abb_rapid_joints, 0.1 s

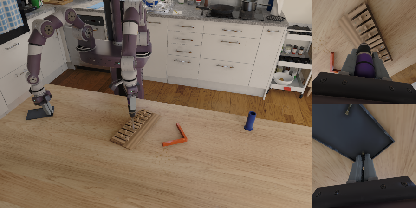R joints 19 39 50 66 25 29 -122, 452 -272 19, 3 21 -98, -99 16 0, 8. L joints 9 29 25 83 0 44 114, 492 262 186, 0 1 -100, -83 -55 0, 35. Torso joints 712. Base. Camera 1397 602 876, -79 -19 -58, -23 97 0
T_ROB_R: MoveAbsJ [18.5,38.6,49.9,66.5,25.0,29.5,-121.7], vmax, fine, tool0;
T_ROB_R: g_MoveTo 8.0;
T_ROB_L: MoveAbsJ [9.4,28.6,24.7,82.9,-0.5,43.9,114.4], vmax, fine, tool0;
T_ROB_L: g_MoveTo 35.0;
Set_torso [712.1];
Set_base [0.0,0.0,0.0];

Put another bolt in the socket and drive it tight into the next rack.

T_ROB_R: g_MoveTo 9.0;
T_ROB_L: MoveAbsJ [9.4,28.6,24.7,82.9,-0.4,43.9,114.3], vmax, fine, tool0;
T_ROB_L: g_MoveTo 25.6;
Set_base [0.0,-0.1,0.0];
